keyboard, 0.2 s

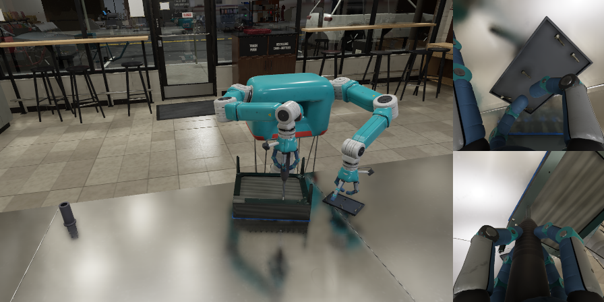R 205 553 964, 2 100 1, 33 -2 94, 25, tips 0 -19 122, 19 0 122, 0 20 122, -19 0 122. L 493 746 1057, 0 100 0, 63 0 -78, 8, tips 0 11 111, 96 0 108, 0 -10 111, -96 0 109. Base. Camera 793, -1 45 89, 100 3 0

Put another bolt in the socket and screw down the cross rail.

R> f3 x15 L> x1
